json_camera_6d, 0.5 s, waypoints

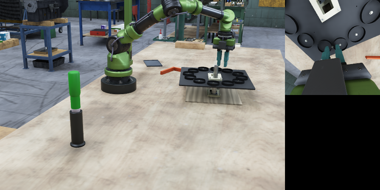R 382 -150 1597, -2 94 33, -90 -16 41, 21. Camera 504, 1 -94 -33
{"arm": {"position": [0.382, -0.150, 1.597], "rotation": [-0.436, 0.295, -0.850, -0.900, -0.159, 0.406], "gripper": 0.021}}

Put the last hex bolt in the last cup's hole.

{"arm": {"position": [0.381, -0.143, 1.599], "rotation": [-0.435, 0.293, -0.852, -0.900, -0.160, 0.405], "gripper": 0.013}}
